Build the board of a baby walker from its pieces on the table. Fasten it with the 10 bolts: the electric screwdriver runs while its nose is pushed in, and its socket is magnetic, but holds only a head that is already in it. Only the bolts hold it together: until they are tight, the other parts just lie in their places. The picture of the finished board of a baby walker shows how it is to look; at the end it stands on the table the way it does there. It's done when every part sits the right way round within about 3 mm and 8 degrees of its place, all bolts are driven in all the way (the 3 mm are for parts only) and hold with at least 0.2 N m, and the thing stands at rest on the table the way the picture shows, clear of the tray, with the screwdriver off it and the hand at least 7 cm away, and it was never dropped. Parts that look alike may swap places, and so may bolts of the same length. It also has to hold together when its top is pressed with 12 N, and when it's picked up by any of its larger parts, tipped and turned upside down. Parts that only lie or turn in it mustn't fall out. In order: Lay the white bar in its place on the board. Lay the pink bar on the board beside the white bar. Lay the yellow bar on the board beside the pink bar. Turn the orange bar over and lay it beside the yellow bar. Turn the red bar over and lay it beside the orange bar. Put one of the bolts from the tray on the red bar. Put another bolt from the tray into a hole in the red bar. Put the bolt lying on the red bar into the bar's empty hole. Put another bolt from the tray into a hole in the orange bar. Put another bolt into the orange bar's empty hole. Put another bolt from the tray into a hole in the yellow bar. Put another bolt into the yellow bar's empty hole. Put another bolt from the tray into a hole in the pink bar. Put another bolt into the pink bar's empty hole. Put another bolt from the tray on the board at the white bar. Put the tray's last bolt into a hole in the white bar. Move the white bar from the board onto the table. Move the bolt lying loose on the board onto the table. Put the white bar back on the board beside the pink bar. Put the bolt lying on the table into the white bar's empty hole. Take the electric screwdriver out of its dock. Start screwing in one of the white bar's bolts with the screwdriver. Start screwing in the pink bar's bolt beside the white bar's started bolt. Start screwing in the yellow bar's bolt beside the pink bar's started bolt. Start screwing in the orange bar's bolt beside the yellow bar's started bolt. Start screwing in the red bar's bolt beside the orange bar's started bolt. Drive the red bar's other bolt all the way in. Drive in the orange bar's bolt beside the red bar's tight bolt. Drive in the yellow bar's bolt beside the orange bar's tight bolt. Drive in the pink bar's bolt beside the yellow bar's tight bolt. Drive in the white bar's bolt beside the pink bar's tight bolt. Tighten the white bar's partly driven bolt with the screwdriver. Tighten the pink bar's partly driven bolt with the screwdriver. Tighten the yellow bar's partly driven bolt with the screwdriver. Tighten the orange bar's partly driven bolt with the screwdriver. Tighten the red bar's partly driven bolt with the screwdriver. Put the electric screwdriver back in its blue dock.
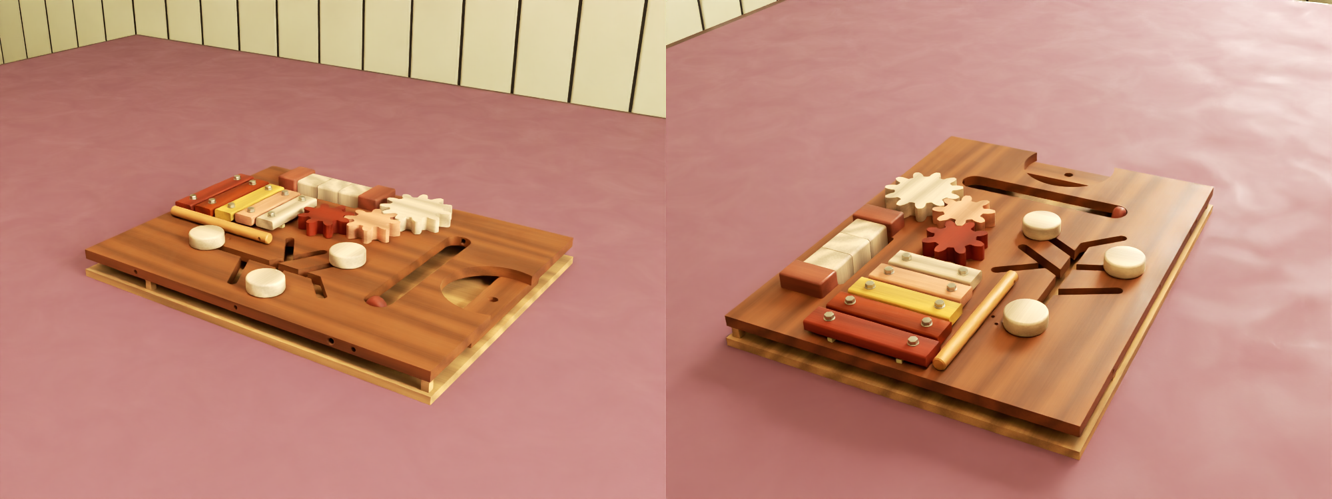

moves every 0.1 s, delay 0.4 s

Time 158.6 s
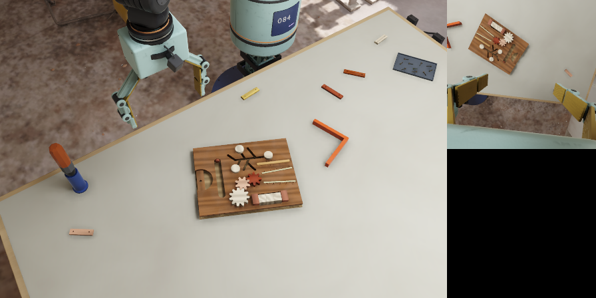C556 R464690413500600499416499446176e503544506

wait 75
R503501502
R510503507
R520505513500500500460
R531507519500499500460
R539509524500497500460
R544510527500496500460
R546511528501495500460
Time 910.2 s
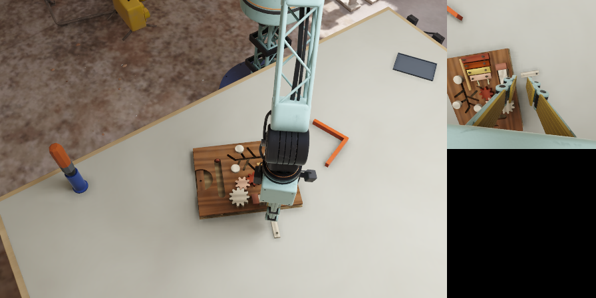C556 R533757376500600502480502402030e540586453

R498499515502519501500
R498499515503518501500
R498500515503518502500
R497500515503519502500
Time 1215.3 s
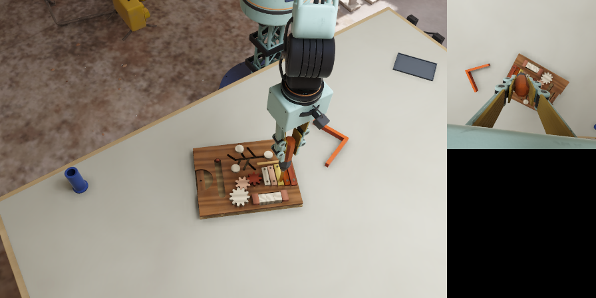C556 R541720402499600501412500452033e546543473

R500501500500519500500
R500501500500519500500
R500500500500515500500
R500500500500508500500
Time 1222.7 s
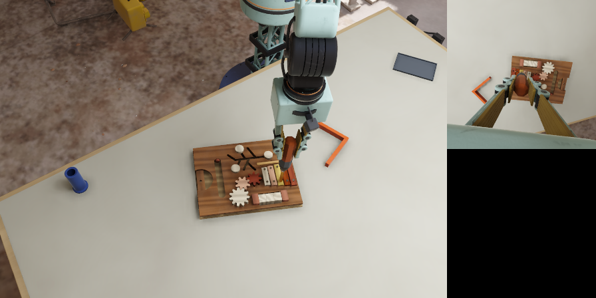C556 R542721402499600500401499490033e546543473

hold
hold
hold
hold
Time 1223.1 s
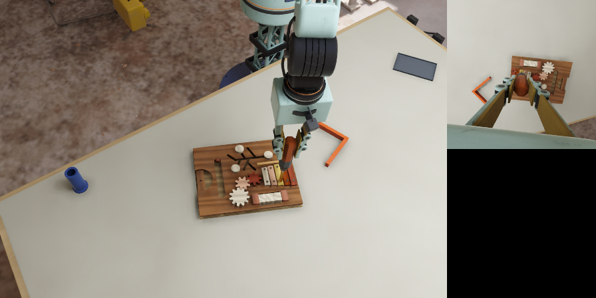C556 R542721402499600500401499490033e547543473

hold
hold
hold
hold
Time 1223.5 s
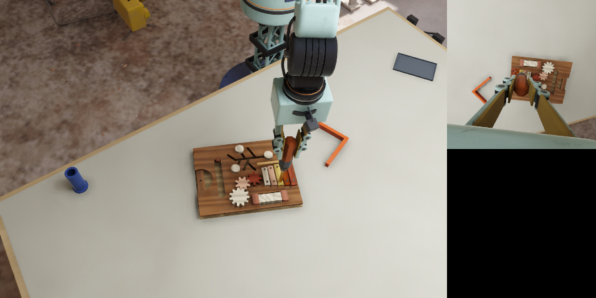C556 R542721402499600500401499490033e546543473

hold
hold
hold
hold
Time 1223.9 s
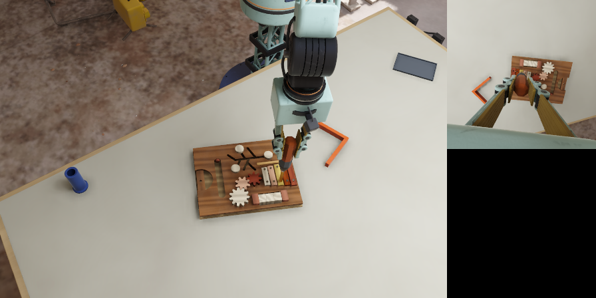C556 R542721402499600500401499490033e546543473

hold
hold
hold
hold
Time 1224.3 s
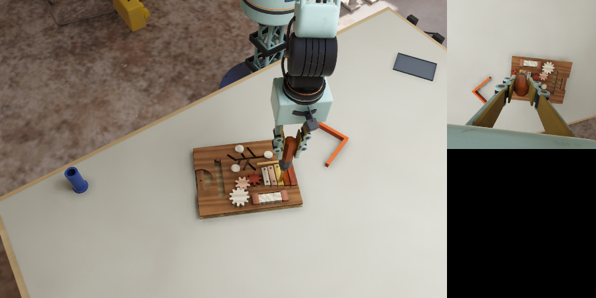C556 R542721402499600500401499490033e546543473

hold
R500500500
hold
hold
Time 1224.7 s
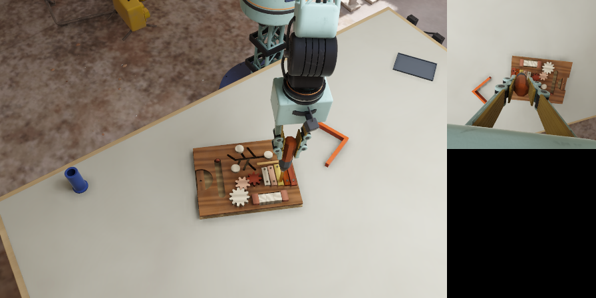C556 R542721402499600500401499490033e546543473

hold
hold
hold
hold
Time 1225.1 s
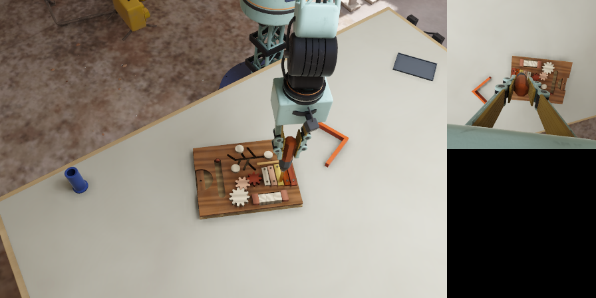C556 R542721402499600500401499490033e547543473

hold
hold
hold
hold
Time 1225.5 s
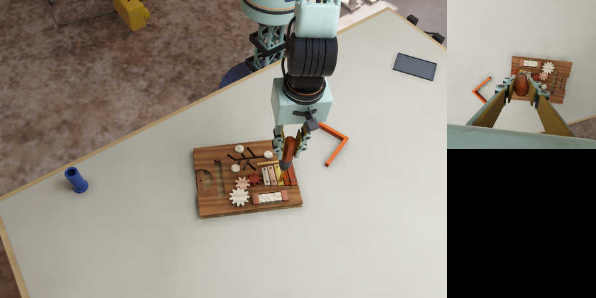C556 R542721402499600500401499490033e547543473

hold
hold
hold
hold
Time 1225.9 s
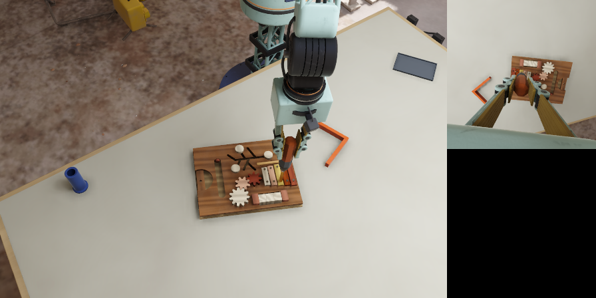C556 R542721402499600500401499490033e546543473

R500500500
hold
hold
hold
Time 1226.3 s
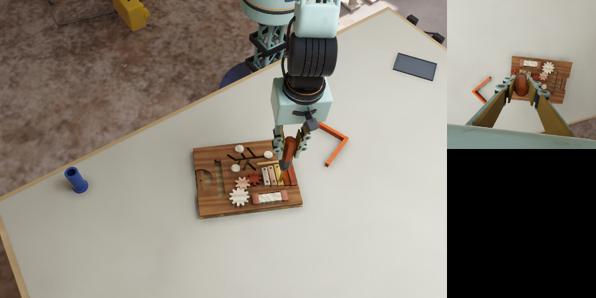C556 R542721402499600500401499490033e546543473

R500500500
R501499500
hold
hold
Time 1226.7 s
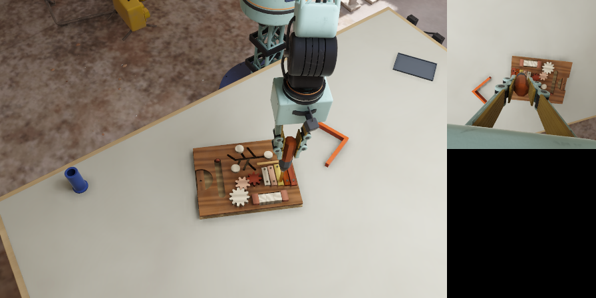C556 R542721402499600500401499490033e546543473

hold
hold
R500500500
hold
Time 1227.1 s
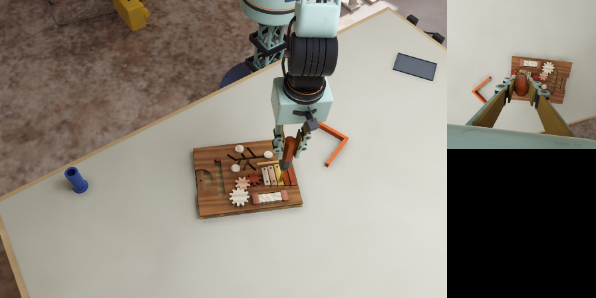C556 R542721402498600500401498490033e547543473

hold
hold
hold
hold
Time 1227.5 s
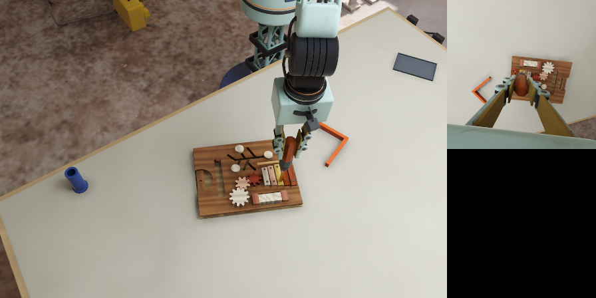C556 R542721402498600500401498490033e547543473

hold
R500500500
hold
hold
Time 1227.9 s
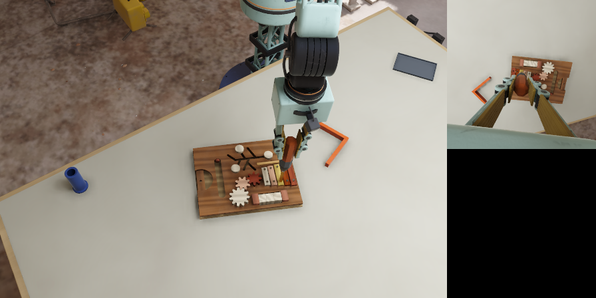C556 R542721402498600500401498490033e547543473

hold
hold
R500500500
hold
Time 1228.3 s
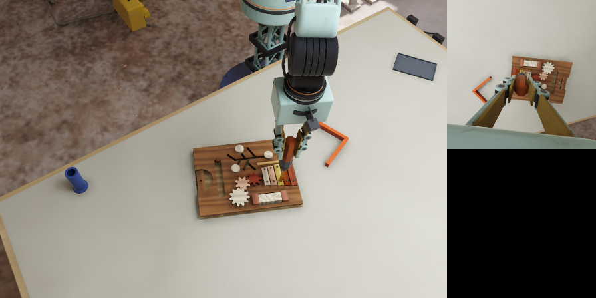C556 R542721402499600500401499490033e547543473

hold
hold
hold
hold
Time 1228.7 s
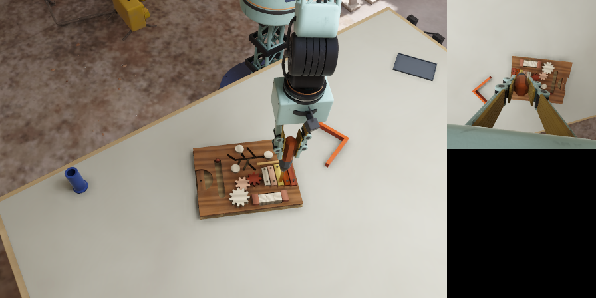C556 R542721402499600500401499490033e547543473

hold
hold
hold
hold
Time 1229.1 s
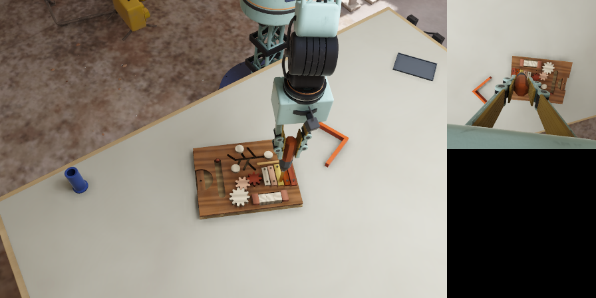C556 R542720402499600500401499490033e547543473

hold
hold
hold
hold
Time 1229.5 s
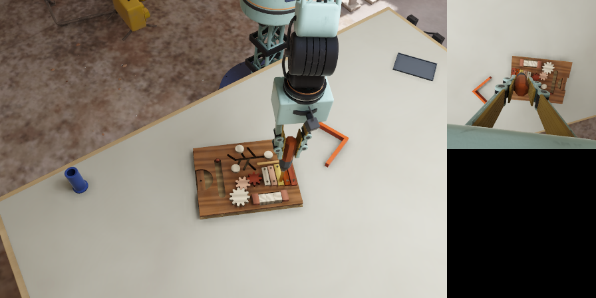C556 R542720402499600500401499490033e547543473

hold
hold
hold
hold
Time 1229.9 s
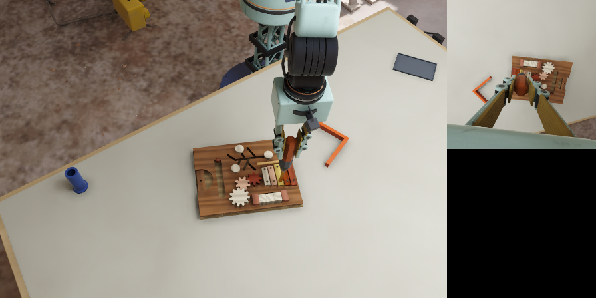C556 R542720402499600500401499490033e547543473

hold
hold
hold
hold
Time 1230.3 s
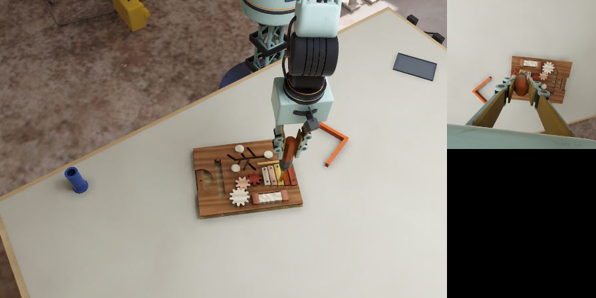C556 R542720402499600500401499490033e547543473

hold
hold
hold
hold
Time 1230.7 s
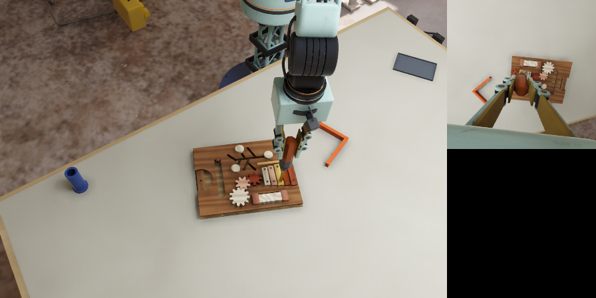C556 R542720402499600500401499490033e547543473

hold
hold
hold
hold
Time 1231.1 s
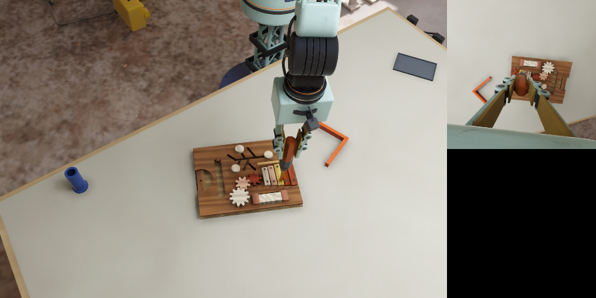C556 R542720402499600500401499490033e547542473

hold
hold
hold
hold
